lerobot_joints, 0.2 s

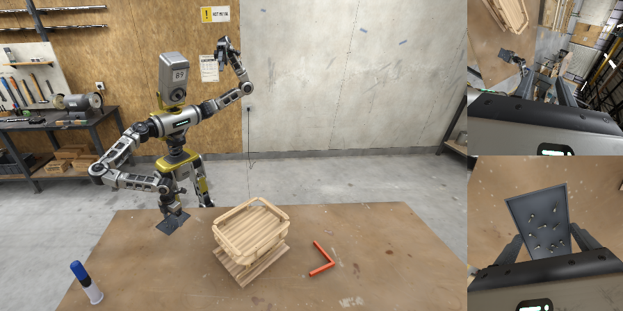R joints 61 64 -81 108 -108 78 123, 395 -296 124, 1 0 -100, 98 21 1, 96. L joints 126 52 -30 98 -62 104 -61, 249 202 764, 58 -69 -43, 28 -33 90, 44. Torso joints 473. Base. Camera 1189 -606 944, -63 59 -51, 70 72 -4
{"right_j1.pos": 61.0, "right_j2.pos": 63.8, "right_j3.pos": -80.7, "right_j4.pos": 108.1, "right_j5.pos": -107.7, "right_j6.pos": 78.0, "right_j7.pos": 123.0, "right_grip.pos": 87, "left_j1.pos": 126.3, "left_j2.pos": 52.1, "left_j3.pos": -30.0, "left_j4.pos": 98.1, "left_j5.pos": -62.3, "left_j6.pos": 104.2, "left_j7.pos": -61.4, "left_grip.pos": 40, "t1.pos": 473.4, "forward.pos": 0.0, "left.pos": 0.0, "turn_left.pos": 0.0}

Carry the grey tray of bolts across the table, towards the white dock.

{"right_j1.pos": 57.5, "right_j2.pos": 63.7, "right_j3.pos": -83.2, "right_j4.pos": 113.1, "right_j5.pos": -112.6, "right_j6.pos": 75.2, "right_j7.pos": 119.9, "right_grip.pos": 78, "left_j1.pos": 126.3, "left_j2.pos": 52.3, "left_j3.pos": -29.9, "left_j4.pos": 98.2, "left_j5.pos": -62.2, "left_j6.pos": 104.2, "left_j7.pos": -61.4, "left_grip.pos": 40, "t1.pos": 473.7, "forward.pos": 0.0, "left.pos": 0.0, "turn_left.pos": 0.0}
